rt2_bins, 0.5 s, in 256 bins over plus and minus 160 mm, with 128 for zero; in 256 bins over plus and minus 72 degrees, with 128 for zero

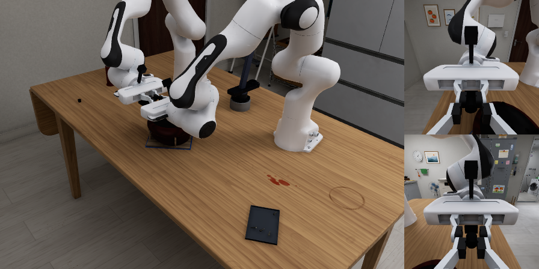R 530 32 229, 0 100 -1, 100 0 0, 14. L 529 57 229, 0 -100 -1, -100 0 0, 27. Camera 1236 1090 859, -57 -63 -53, -75 66 3

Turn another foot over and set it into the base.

0 128 128 128 128 128 128 224 128 140 128 128 128 128 169
